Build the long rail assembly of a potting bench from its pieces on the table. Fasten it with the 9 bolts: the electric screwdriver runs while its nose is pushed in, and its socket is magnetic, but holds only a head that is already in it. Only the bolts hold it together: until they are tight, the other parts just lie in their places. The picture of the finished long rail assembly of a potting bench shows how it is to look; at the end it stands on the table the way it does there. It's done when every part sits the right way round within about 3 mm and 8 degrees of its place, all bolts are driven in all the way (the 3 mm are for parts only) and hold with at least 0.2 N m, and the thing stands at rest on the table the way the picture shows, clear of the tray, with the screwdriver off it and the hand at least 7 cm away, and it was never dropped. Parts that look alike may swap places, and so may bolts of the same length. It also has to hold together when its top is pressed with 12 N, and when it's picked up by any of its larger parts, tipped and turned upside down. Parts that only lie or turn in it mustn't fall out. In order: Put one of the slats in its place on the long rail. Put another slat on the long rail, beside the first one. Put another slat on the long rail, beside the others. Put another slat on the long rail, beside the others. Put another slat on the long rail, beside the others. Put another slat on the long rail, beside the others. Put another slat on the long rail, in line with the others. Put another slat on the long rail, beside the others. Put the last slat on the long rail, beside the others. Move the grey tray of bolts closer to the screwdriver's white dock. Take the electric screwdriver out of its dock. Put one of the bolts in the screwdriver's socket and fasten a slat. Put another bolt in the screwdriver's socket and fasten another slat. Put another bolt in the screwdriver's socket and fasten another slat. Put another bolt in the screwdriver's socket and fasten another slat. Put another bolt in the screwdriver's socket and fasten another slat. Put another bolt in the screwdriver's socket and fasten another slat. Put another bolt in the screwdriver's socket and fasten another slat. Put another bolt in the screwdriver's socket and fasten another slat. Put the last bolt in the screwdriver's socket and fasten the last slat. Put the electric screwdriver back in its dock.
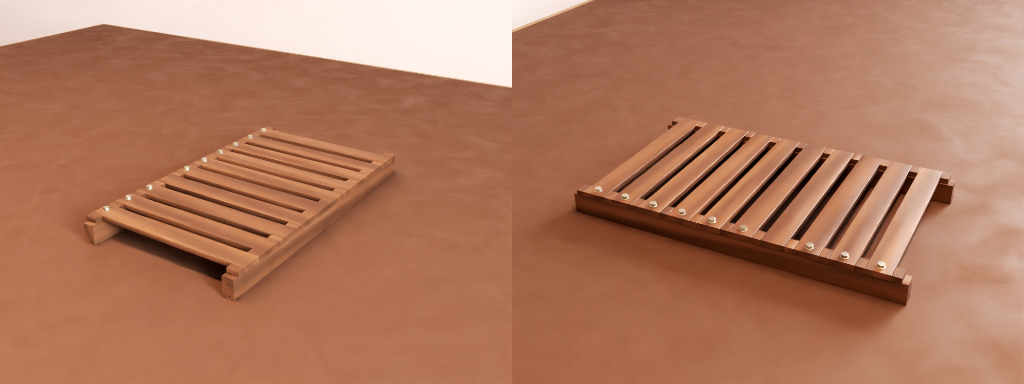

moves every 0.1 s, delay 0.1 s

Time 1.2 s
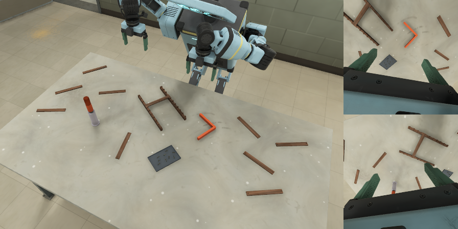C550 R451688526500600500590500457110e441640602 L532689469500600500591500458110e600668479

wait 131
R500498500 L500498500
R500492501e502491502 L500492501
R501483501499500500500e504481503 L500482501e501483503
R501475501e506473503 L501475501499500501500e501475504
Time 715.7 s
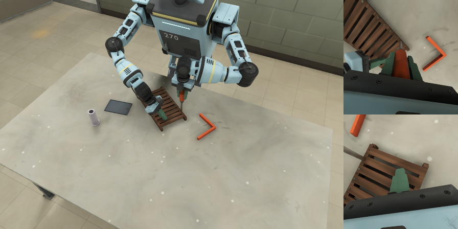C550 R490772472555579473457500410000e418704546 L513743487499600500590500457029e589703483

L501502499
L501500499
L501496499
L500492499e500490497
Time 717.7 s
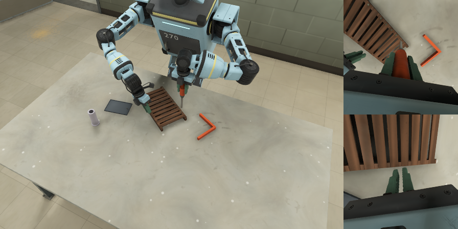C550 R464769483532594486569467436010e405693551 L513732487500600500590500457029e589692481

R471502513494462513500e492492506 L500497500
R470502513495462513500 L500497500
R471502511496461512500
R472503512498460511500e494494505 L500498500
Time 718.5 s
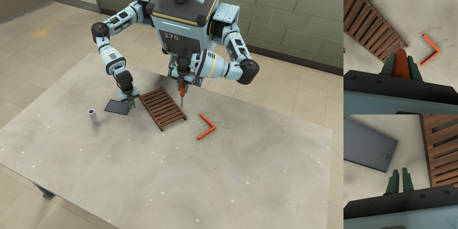C550 R438770494506600498586496551010e398687557 L513730487500600500590500457029e589691480

R487500506501480505500 L500498500
R492500504501488503500
R496500502501494502500
hold
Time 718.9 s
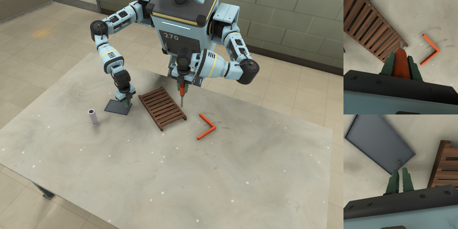C550 R433770496500600500570500572010e397685558 L513730487500600500590500457029e589691480

R500500500500500500500
hold
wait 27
R499501500
R498503501
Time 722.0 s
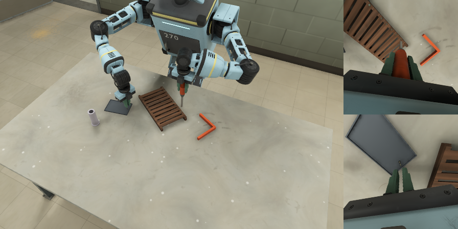C550 R432770496500600500569500572010e397685558 L513730487500600500590500457029e589691480

R497505503
R495508505
R494511506500499500500
R495514506
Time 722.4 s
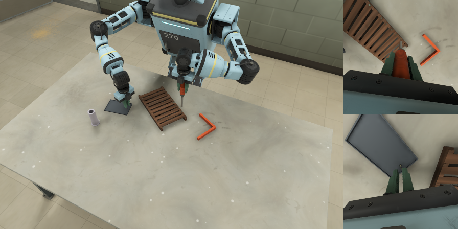C550 R430774498500600500569500573010e396687559 L513730487500600500590500457029e589691480

R496514504
R497512502
R499508501
R500505501
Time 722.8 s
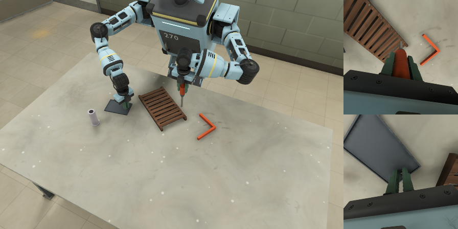C550 R429779499500600500569500573010e396690560 L513730487500600500590500457029e589691480

R500503500
R500502500
R500502500500500500490
hold
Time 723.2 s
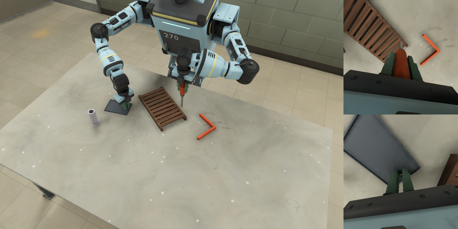C550 R429779499500600500569500573009e396690560 L513730487500600500590500457029e589691480

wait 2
R499501500
R500499500
R498497500
R495496501
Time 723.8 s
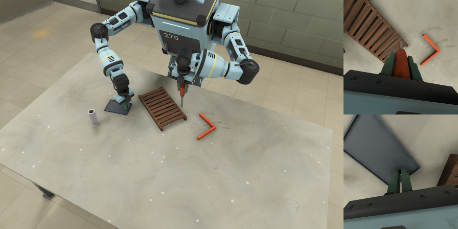C550 R429779499500600500568500573006e396690560 L513730487500600500590500457029e589691480

R492497502e496495503
R492500502 Le501497499
R494503502
R496503501
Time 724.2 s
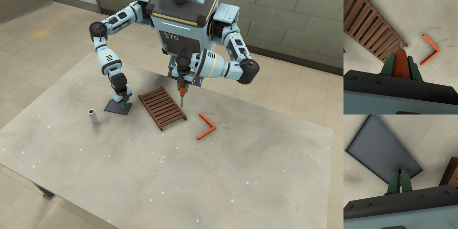C550 R426779500500600500569500573006e394689561 L513730487500600500590500457029e589690480

R499503500
hold
R500501500500500500515
R500501500500500500504
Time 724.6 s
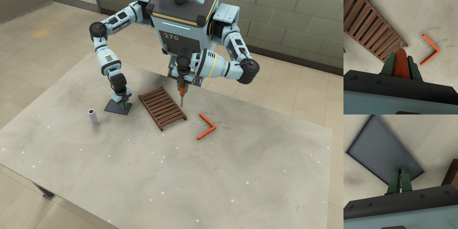C550 R426779500500600500569500573009e394690561 L513730487500600500590500457029e589690480

hold
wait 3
R500501500
R501501499
R503501497
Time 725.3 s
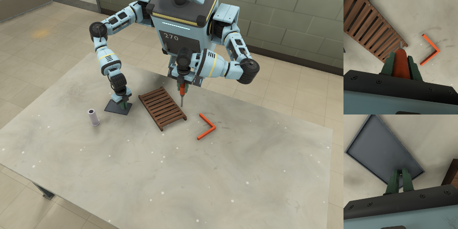C550 R426779500500600500569500573010e395690561 L513730487500600500590500457029e589690480

R505501495 L500499500
R507501494
R506501494
R504501495
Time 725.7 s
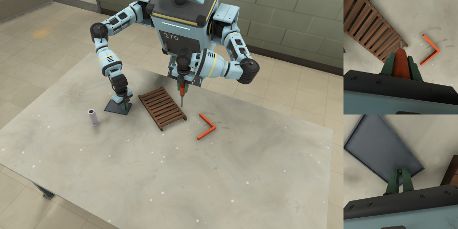C550 R428779498499600501568500573010e396690559 L513730487500600500590500457029e589690480

R503502497
hold
hold
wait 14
R501501499500500500490
